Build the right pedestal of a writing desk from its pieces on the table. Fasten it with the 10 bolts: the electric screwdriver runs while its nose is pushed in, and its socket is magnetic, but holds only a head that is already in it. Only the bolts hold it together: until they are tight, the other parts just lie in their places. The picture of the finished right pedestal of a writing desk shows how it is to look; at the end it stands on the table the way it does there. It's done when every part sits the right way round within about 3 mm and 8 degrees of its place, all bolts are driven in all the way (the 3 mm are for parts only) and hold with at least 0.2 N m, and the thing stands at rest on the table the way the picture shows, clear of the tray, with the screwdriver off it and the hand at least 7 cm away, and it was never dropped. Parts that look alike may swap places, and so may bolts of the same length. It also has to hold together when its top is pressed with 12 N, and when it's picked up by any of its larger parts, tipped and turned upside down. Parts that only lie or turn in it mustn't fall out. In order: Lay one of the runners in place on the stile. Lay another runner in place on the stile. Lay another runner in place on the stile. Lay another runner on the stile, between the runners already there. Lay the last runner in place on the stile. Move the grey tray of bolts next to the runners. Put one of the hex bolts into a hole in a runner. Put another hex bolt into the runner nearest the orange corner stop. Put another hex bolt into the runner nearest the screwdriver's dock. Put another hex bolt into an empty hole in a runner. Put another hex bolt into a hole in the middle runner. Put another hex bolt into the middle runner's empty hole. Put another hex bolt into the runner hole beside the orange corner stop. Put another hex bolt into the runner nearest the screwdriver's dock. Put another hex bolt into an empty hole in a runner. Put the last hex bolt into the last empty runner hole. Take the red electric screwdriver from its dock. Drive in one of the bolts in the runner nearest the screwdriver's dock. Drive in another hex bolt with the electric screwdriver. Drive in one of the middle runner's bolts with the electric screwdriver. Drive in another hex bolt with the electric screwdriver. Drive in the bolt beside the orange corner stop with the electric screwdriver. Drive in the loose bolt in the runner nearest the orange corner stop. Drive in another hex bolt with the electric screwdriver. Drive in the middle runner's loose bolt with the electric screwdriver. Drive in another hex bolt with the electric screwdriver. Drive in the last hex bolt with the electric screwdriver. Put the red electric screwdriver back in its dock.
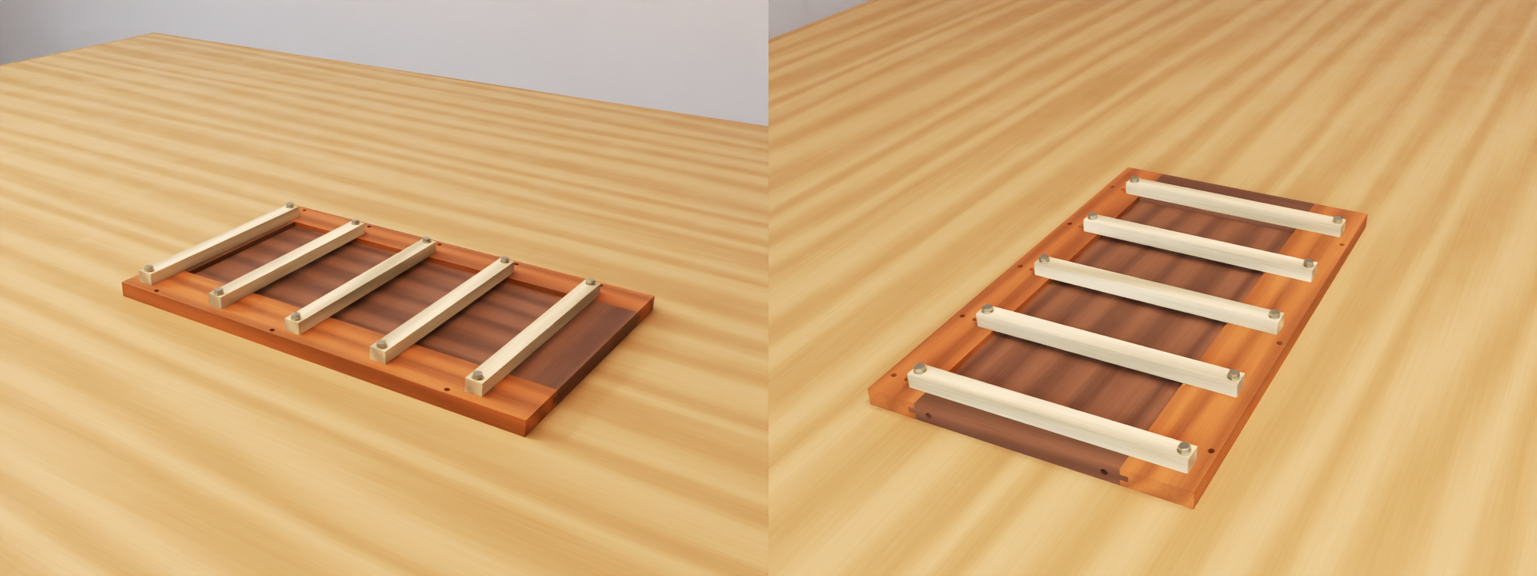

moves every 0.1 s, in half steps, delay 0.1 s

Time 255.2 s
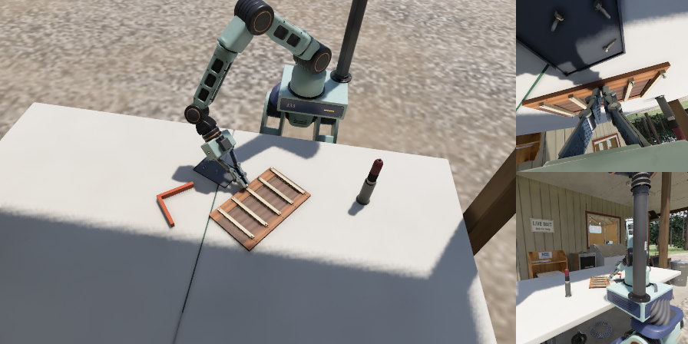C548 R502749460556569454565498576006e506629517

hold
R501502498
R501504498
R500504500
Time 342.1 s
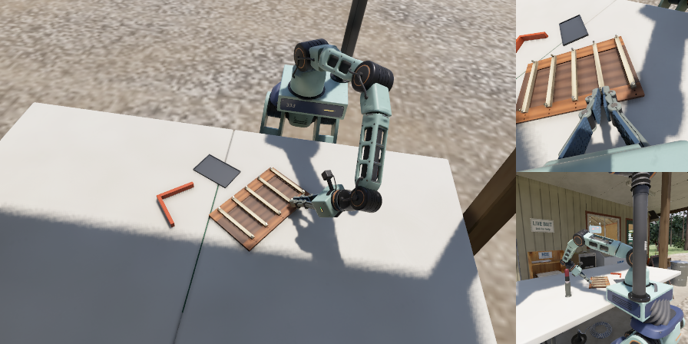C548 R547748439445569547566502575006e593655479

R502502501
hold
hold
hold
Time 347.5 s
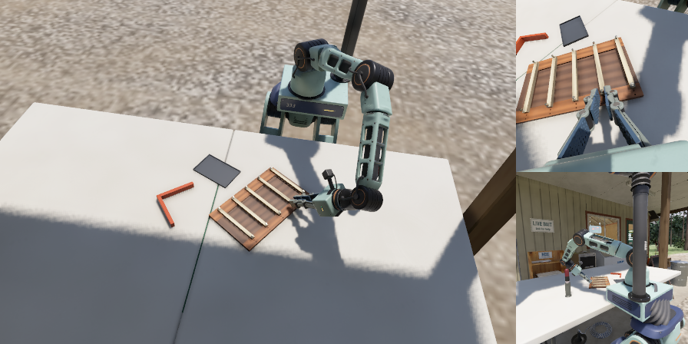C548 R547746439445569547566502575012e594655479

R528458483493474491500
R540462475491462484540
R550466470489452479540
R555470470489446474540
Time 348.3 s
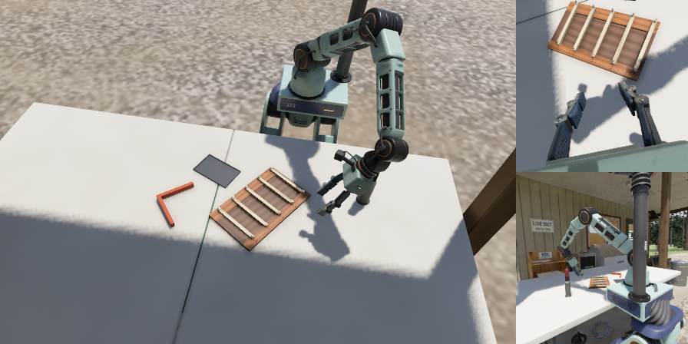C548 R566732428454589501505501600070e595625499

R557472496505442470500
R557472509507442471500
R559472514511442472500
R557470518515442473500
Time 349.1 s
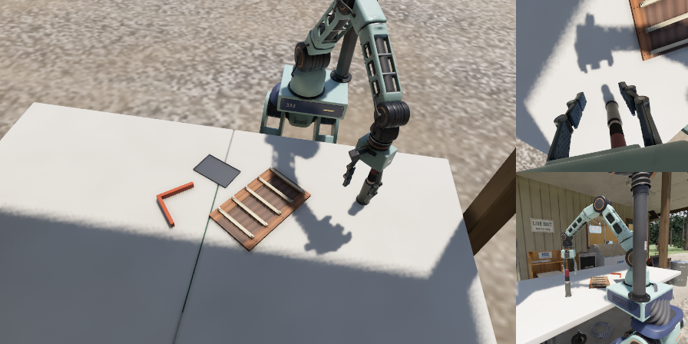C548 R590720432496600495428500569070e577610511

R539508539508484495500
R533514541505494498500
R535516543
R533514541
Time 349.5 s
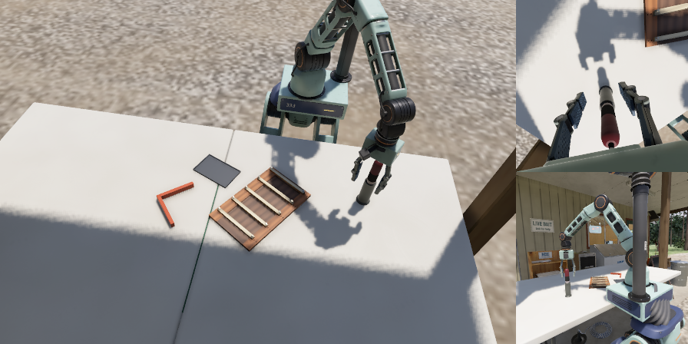C548 R599722440499600499421500561070e577609512

R530514538
R526512532
R517506522
R510504513
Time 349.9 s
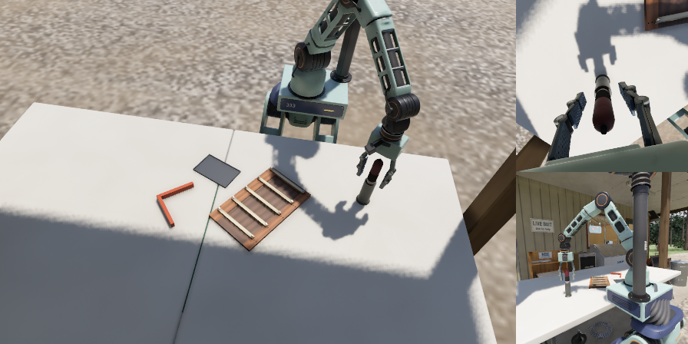C548 R605724448500600499421500561070e579607516

R505502504
hold
hold
hold
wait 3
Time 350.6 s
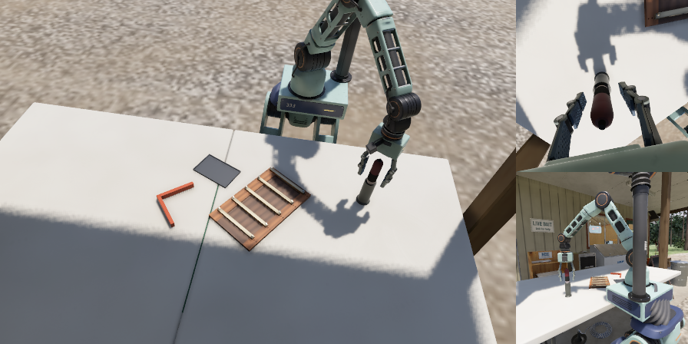C548 R606725449500600500421500562070e579607516

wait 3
R500500500500500500460
R500500500500500500460
R500500500500500500460
R500500500500500500460
R500500500500500500460
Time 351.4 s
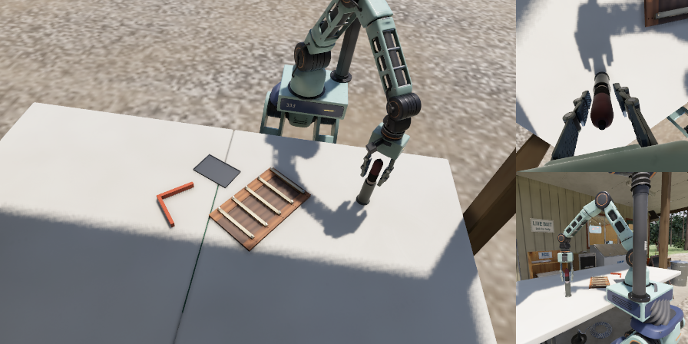C548 R606725449500600500421500562041e579607516

hold
hold
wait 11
R499498502
R500494500
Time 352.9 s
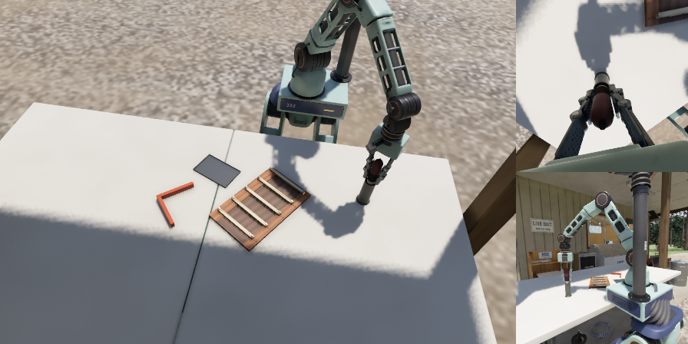C548 R606725449500600499421500562030e579607516

R500484500497500501500
R500466500
R500452500
R501442498
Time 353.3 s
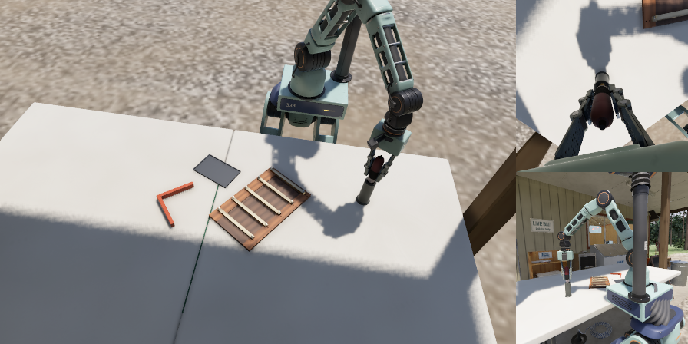C548 R606720449499600498421500562030e579606519

R501438498
R500436500
R499438502
R501438503
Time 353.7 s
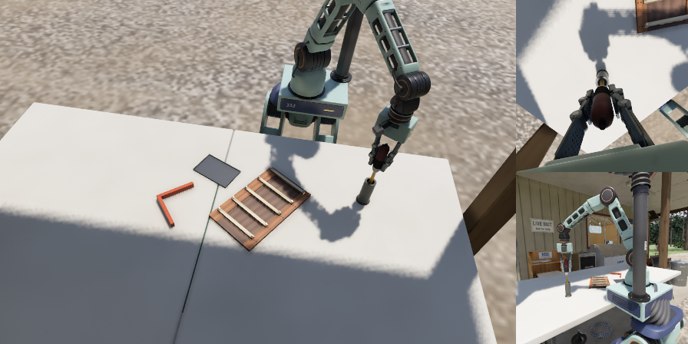C548 R606707449499600498421501562030e577603523

R497442503
R482456508
R464474514
R442494523
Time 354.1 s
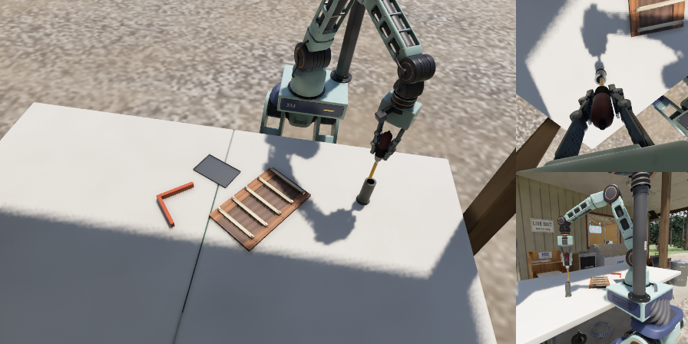C548 R603696450499600498421501561030e575601528

R423510526
R414518529502500501500
R412520528
R414520529
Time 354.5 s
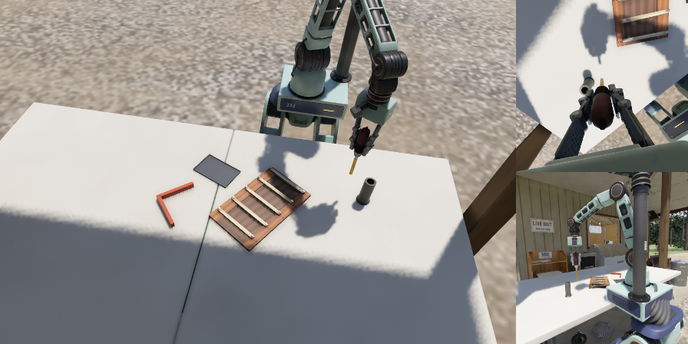C548 R587699455500600498421501561030e569598535

R414520529
R414520529
R414518527
R414518529
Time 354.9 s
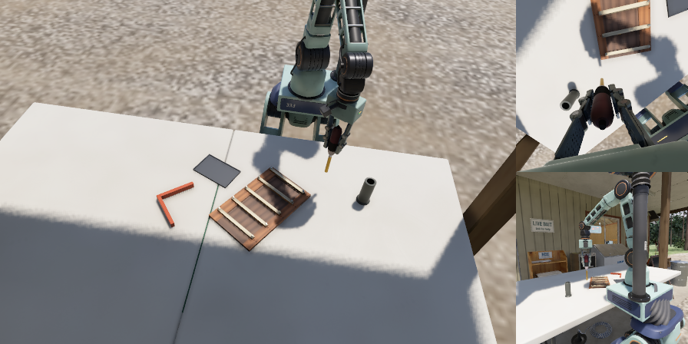C548 R568703462499600498421501561030e565596541

R414518529
R415520531
R415522531500500500500
R418522530
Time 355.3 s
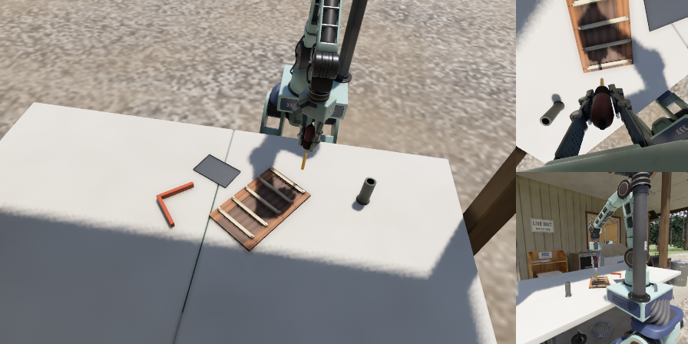C548 R549708468500600498421501561030e562596545

R418522530
R423522528
R436520522
R453518516
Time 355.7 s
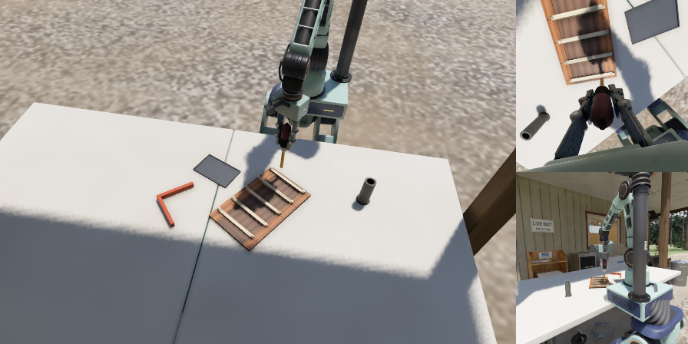C548 R532713474500600498421501561030e560596545

R470518512
R487516506
R497512501
R500508500
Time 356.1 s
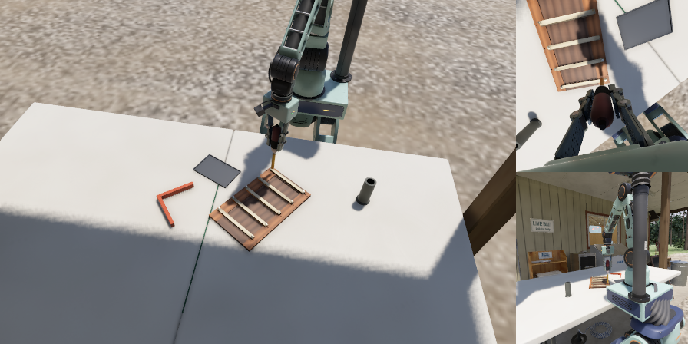C548 R526717476499600498421500561030e558596542

R500504500
hold
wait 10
R500500504
R501500509
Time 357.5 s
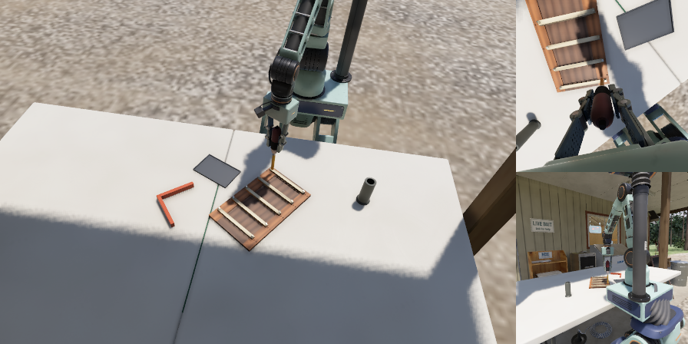C548 R526718476499600498421500561030e558596541

R499500513499500502500
R498500512
R498500510
R498500506
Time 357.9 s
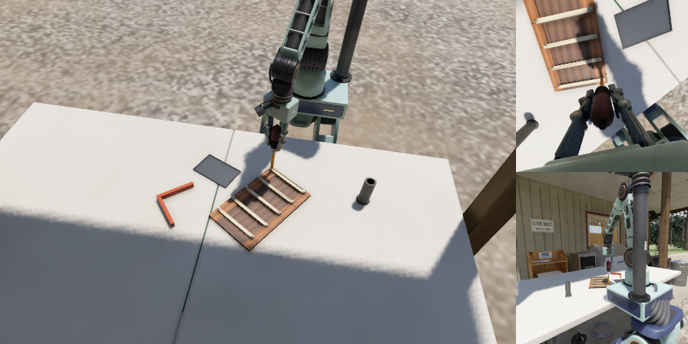C548 R526719478498600498421500561030e558596543

R499502504
R499502502
R500504500
R500506500
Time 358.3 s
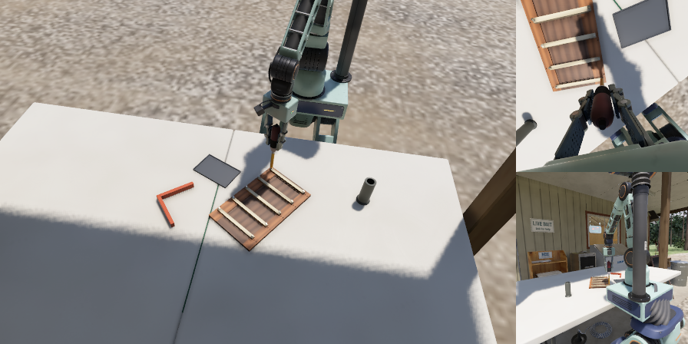C548 R526719479498600498421500561030e558596544

R500508500
R500510500
R500510500
hold
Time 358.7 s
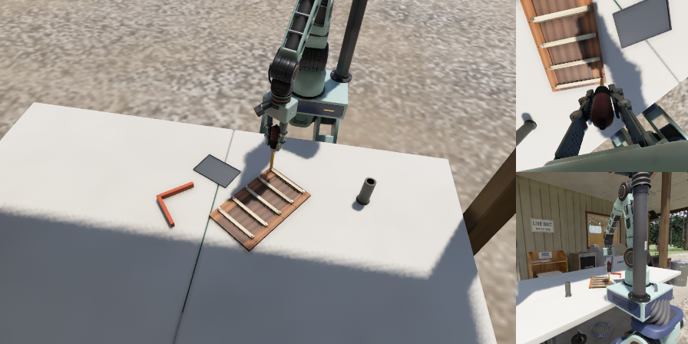C548 R526720479499600498421500561030e558596543

R502508501
R503510499
hold
hold
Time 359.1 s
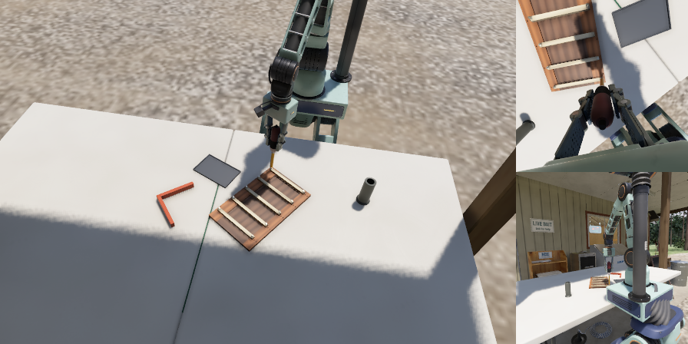C548 R526720479499600499421500561030e558596542

R499506502
hold
hold
hold
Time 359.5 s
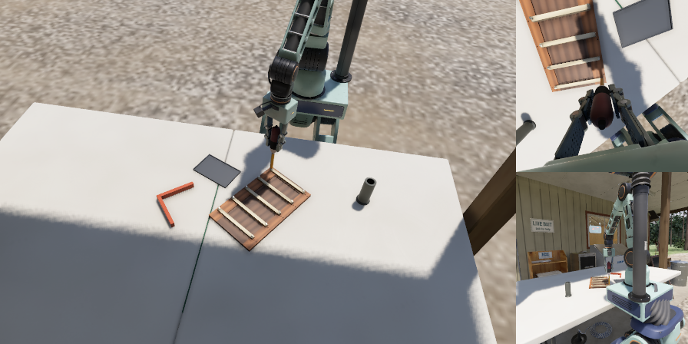C548 R526721479499600498421500561030e558596542

hold
hold
hold
hold
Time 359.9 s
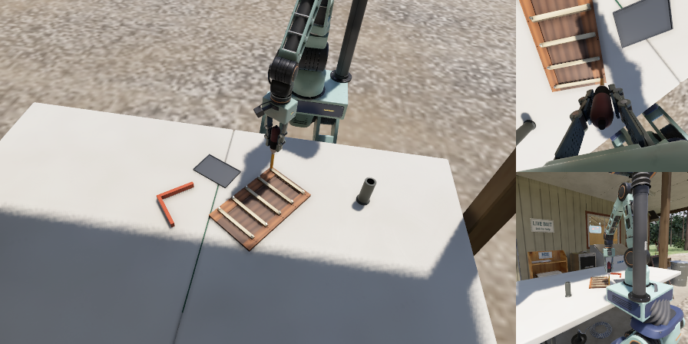C548 R526721479499600498421500561030e558596542

hold
hold
R500506500
R500508500
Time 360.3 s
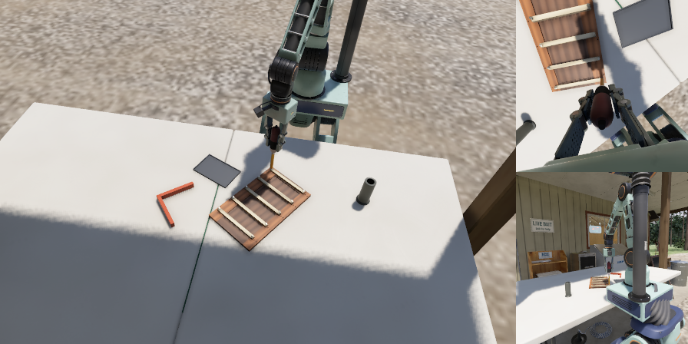C548 R526721479499600498421500561030e558596542

hold
R498508499
hold
hold
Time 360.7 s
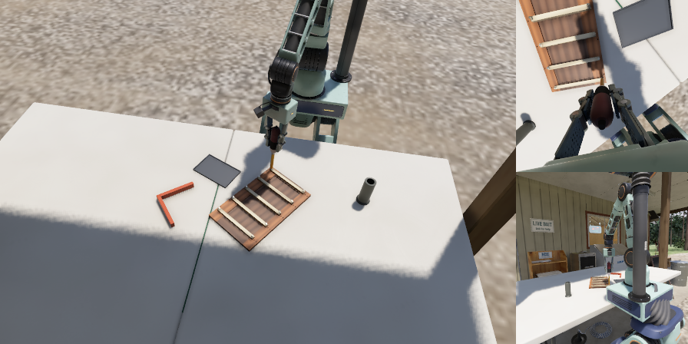C548 R526721479499600498421500561030e558596542

hold
R501506498
hold
hold
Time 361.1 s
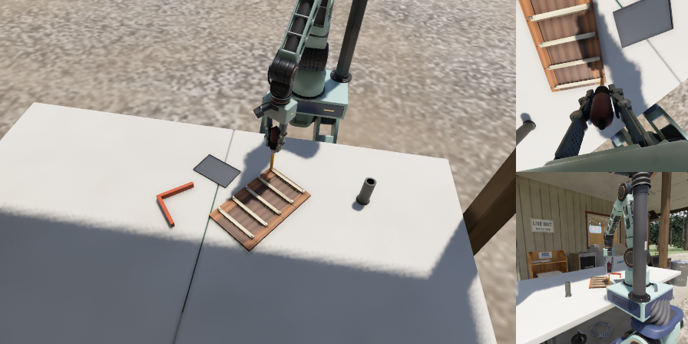C548 R526721479499600498421500561030e558596542

R500508500
hold
hold
hold
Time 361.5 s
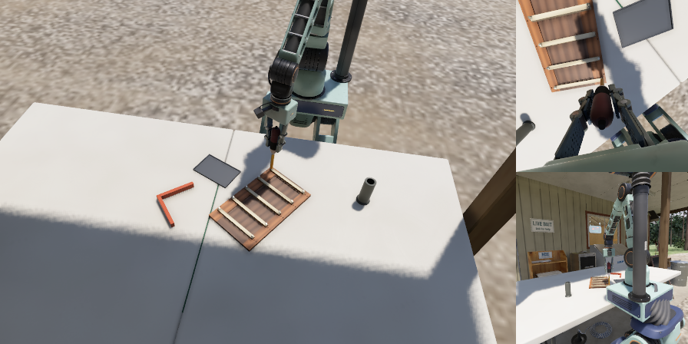C548 R526721479499600499421500561030e558596542

hold
hold
hold
hold
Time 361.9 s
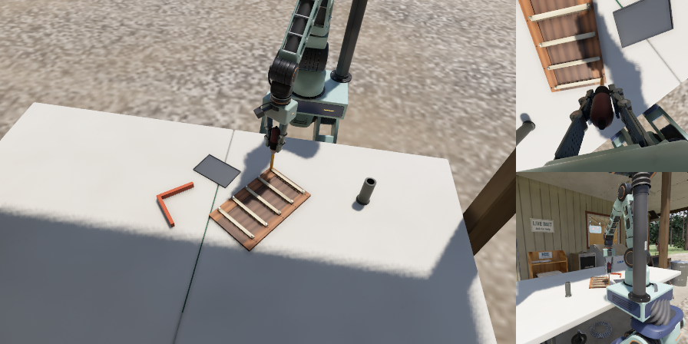C548 R526721479499600499421500561030e558596542

hold
R500508500
hold
hold
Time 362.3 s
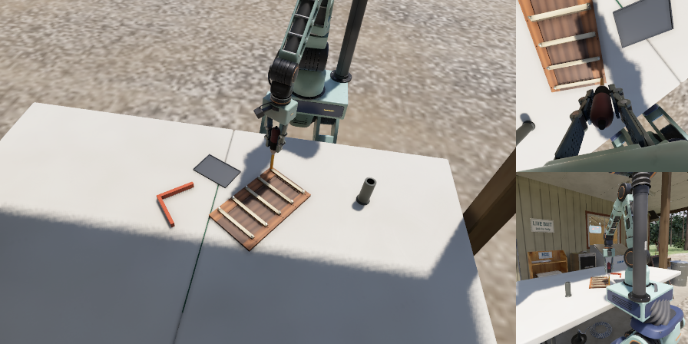C548 R526721479499600498421500561030e558596542

hold
hold
hold
hold
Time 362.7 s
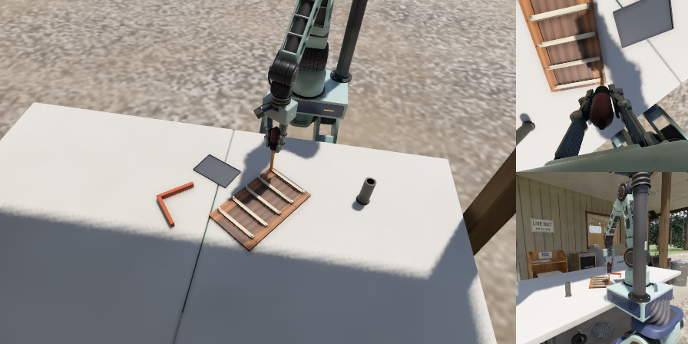C548 R526722479499600498421500561030e558596542

hold
hold
R500508500
hold
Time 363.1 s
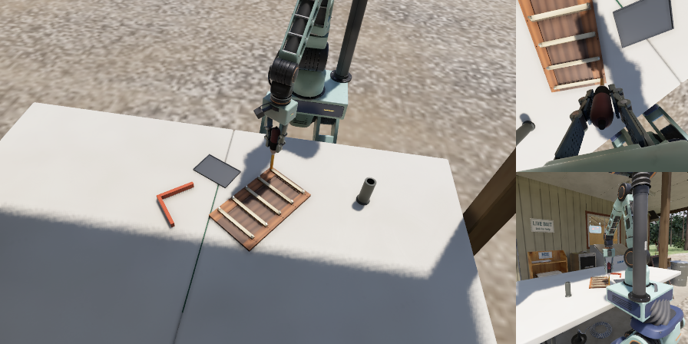C548 R526722479499600498421500561030e558596542

hold
hold
hold
R499508497
